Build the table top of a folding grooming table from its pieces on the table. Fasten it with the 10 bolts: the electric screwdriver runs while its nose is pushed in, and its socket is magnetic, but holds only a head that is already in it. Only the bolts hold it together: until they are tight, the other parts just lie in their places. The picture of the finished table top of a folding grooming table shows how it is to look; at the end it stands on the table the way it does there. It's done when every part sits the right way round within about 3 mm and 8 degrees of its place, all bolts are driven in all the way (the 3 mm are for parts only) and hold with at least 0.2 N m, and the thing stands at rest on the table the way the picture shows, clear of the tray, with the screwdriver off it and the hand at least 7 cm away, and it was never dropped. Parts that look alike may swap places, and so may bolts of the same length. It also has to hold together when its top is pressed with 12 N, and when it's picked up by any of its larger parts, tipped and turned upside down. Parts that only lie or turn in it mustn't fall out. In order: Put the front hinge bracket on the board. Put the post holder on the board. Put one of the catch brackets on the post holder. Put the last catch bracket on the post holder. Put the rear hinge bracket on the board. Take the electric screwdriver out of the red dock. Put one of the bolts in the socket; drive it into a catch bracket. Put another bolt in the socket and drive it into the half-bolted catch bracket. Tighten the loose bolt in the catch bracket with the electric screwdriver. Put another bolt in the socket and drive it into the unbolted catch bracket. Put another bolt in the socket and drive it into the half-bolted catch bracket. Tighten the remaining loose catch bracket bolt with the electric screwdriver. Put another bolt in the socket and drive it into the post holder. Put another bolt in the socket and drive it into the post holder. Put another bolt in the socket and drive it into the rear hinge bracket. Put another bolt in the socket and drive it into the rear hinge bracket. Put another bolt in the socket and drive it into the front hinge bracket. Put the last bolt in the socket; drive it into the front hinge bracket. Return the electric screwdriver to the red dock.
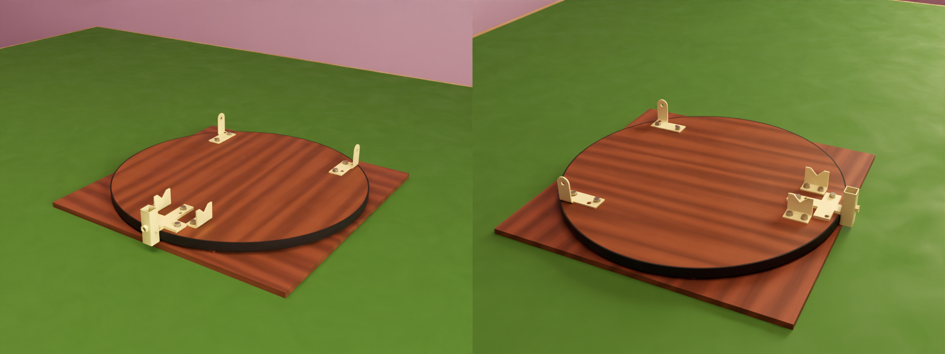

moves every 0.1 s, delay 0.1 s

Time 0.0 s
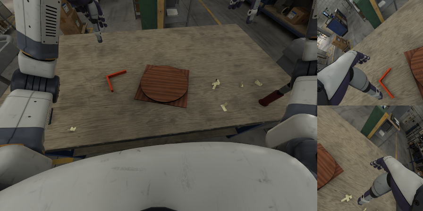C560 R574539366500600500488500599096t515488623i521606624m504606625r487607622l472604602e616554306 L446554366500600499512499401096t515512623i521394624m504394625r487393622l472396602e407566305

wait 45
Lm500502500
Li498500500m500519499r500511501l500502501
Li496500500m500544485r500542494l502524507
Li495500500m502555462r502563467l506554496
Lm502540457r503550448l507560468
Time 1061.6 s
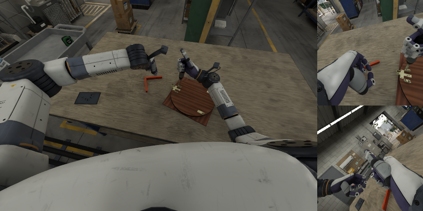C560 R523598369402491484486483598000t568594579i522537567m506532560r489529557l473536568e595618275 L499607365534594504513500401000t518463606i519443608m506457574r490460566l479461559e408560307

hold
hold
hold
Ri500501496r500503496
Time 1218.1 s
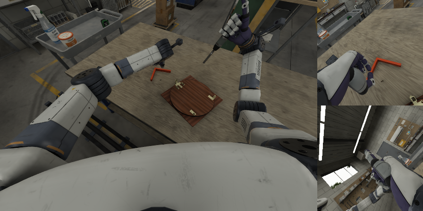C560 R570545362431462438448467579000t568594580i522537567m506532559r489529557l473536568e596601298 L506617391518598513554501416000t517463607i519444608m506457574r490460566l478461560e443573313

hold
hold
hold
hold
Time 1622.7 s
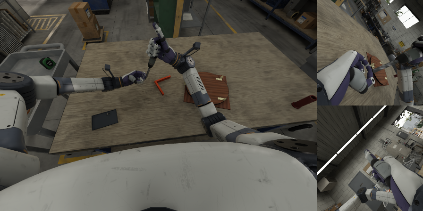C560 R491560350431462438449466579000t568594580i522535564m505532559r488529555l472536567e567618291 L485614359596503471472484405000t518459606i519447608m506456566r490458559l479459553e394562298

hold
hold
hold
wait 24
Li500503498
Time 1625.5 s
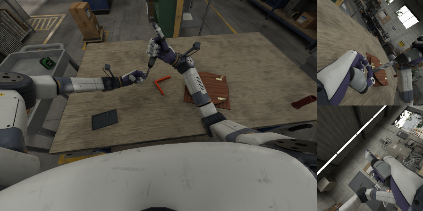C560 R491560350431462438449466579000t568594580i522535564m505532559r488529555l472536567e567618291 L485613359596503471472484405000t518460606i519447608m506456566r490458559l479459553e394562298

hold
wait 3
Lt501498499i501502499
Lt500499500i500501500
Lt500502500i500498500
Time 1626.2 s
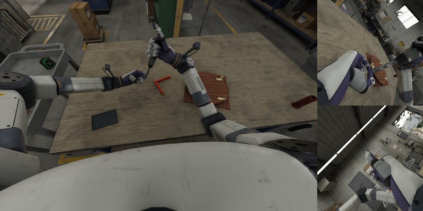C560 R491560350431462438449466579000t568594580i522535564m505532559r488529555l472536567e567618291 L485613359596503471472484405000t518460606i519448608m506456566r490458559l479459553e394562298

Lt500504500i499496500
Lt500505500i499495500
Lt500503500i499496500
Lt500501500m500500502r500501503l500502502
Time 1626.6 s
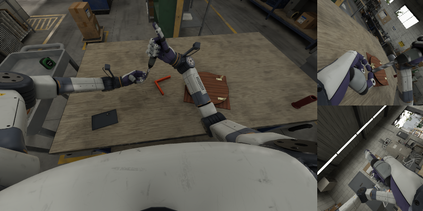C560 R491560350431462438449466579000t568594580i522535564m505532559r488529555l472536567e567618291 L485613359596503471472484405000t518464606i518443608m506456566r490458559l479459553e394562298

Lm500499504r500502503l500501504
Lr500502503l500500503
Lm500499503r500501503l500500503
L498500500m500500502
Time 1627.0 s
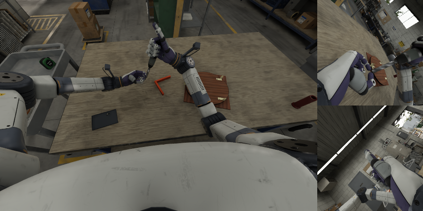C560 R491560350431462438449466579000t568594580i522535564m505532559r488529555l472536567e567618291 L485613359596503471472484405001t518464606i518442608m507455570r490461562l478460557e394562298

L493500502m500500502r500500502
L486501504l500500501
L478503506m500500502r500499501
R504500502501500498500 L479503506500500503500r500499501
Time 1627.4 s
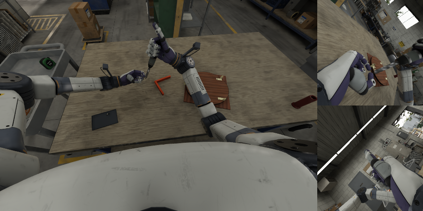C560 R491560350431462438449466579000t568594580i522535564m505532559r488529555l472536567e567619291 L482614361596503471472484405001t518464606i518442608m507455572r490461565l478460559e393561297

R513501507501502496500 L492499507501498510500m500501501r500499501l501501501
R525503513500505493500 L507493507503496517500i500501500m500501501e499471503
R535504517500507490500e534490502 L518490506505495524500
R540505520500508489500 L522488507506494529500i500502499
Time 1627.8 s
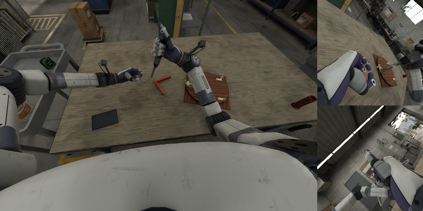C560 R498562354426467442450470581000t568594580i522535564m505532559r488529555l472536567e572618291 L480614364595519475478483404000t518464606i518442608m507456574r490460566l479461560e392556297

R541505522500509488500 L522488508506493531500t500499500i500501499
R539504522501508488500 L521487510506493531500i500501499
R536504520501507489500e531483502 L522489509506493531500t500498499i501503499m500500498r500500498l500500498
R532503517500507491500 L523489509506493530500m500500497r500500497l500500497
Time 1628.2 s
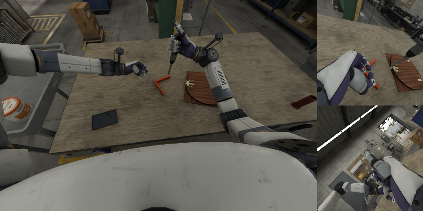C560 R514565363415480451455478587000t568594580i522535564m505532559r488529555l472536567e586612292 L488610368580559487495485401000t518464606i519443607m507456574r490460566l479461560e397538301

R527502514500506492500 L521491508505494528500t500498499m500500497r500500497
R522501511500505493500 L519491508505494526500t499500501i499498501m499500502r500500502l500500502e560454510
R516500508500503495500 L517493507505495523500t500500501r500500502l500500502e553467505
R511500506500502496500 L515494505504495519500m500500502r500500502e544478503
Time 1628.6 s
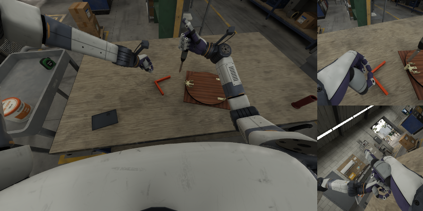C560 R524566369410488458460483590000t568594580i522535564m505532559r488529555l472536567e595607293 L495607371552585499507494400000t517462606i519445607m506456572r490460565l479461559e417517306

R505500503 L511496504503496515500m500500501r500500501e532488502
L508497503502497511500e520495502
L504499501
L501499500500500502500
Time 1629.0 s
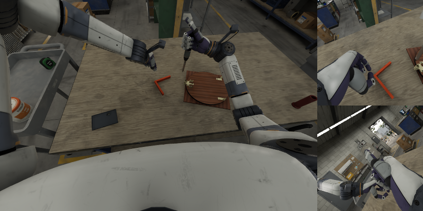C560 R526566370409490459461484591000t568594580i522535564m505532559r488529555l472536567e597605293 L499606373535594504513500401000t518462606i519443608m506457574r490460566l479461559e431511307

hold
hold
hold
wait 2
B500496500
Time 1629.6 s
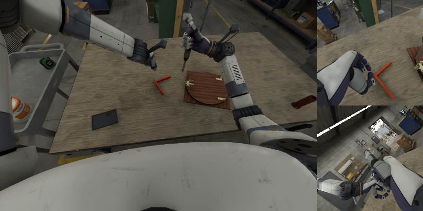C560 R526566370409490459461483590000t568594580i522535564m505532559r488529555l472536567e597605293 L499606373534594504513500401000t518462606i519443608m506457574r490460566l479461559e433511307

B500486500
B500474500
L504500500 B500462500
B500452499
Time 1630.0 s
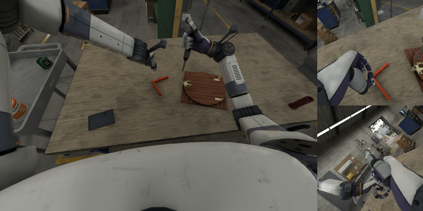C560 R527566370409490459461484590000t568594580i522535564m505532559r488529555l472536567e596605293 L499606373534594504513500401000t518462606i519443608m506457574r490460566l479461559e432511307

B499444499
B499439500
B500435500
B500433499
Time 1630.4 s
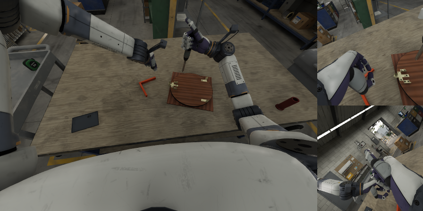C560 R526566370409490459461483590000t568594580i522535564m505532559r488529555l472536567e594605293 L499606373534594504513500401000t518462606i519443608m506457574r490460566l479461559e429511307

B500435499
B500438500
B500443500
B500450500
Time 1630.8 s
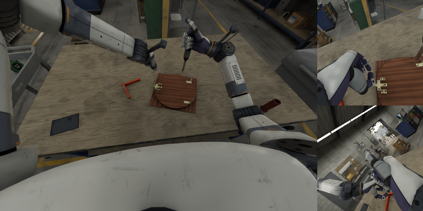C560 R526566370409490459461483591000t568594580i522535564m505532559r488529555l472536567e593605292 L499606373534594504513499401000t518462606i519443608m506457574r490460566l479461559e429511306

B499460499
B500469500
B501481500
hold
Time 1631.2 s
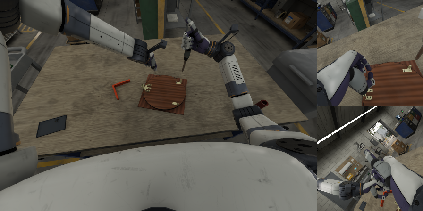C560 R526566370409490459461483590000t568594580i522535564m505532559r488529555l472536567e595605293 L498606373534594504513500401000t518462606i519443608m506457574r490460566l479461559e431511307

hold
hold
hold
hold
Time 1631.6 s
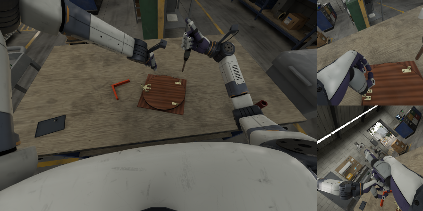C560 R526566370409490459461483590000t568594580i522535564m505532559r488529555l472536567e598605293 L499606373534594504513500401000t518462606i519443608m506457574r490460566l479461559e433511307

hold
hold
hold
hold
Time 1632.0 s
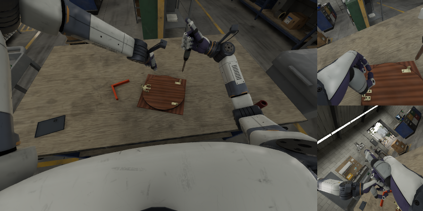C560 R526566370409490459461483590000t568594580i522535564m505532559r488529555l472536567e597605293 L499606373534594504513499401000t518462606i519443608m506457574r490460566l479461559e432511307

hold
hold
hold
hold
hold
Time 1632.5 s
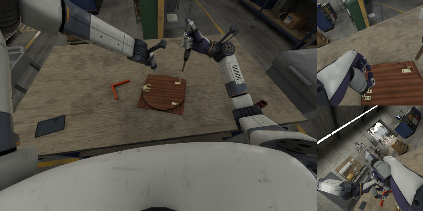C560 R526566370409490459461483590000t568594580i522535564m505532559r488529555l472536567e597605293 L499606373534594504513499401000t518462606i519443608m506457574r490460566l479461559e433511307

hold
R500501500
R500512500
R500524500
R501535499
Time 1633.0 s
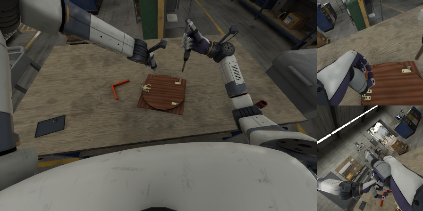C560 R526568370409490459461483590000t568594580i522535564m505532559r488529555l472536567e597606293 L499606373534594504513500401000t518462606i519443608m506457574r490460566l479461559e433511307

R501539499
R500535499
R499529500
R499522500
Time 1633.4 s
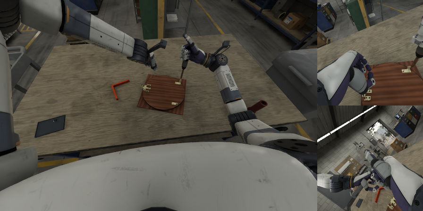C560 R527583370409490459461483591000t568594580i522535564m505532559r488529555l472536567e593611289 L499606373534594504513499401000t518462606i519443608m506457574r490460566l479461559e433511307

R500517500
R500508499501501499500
R500503499
hold
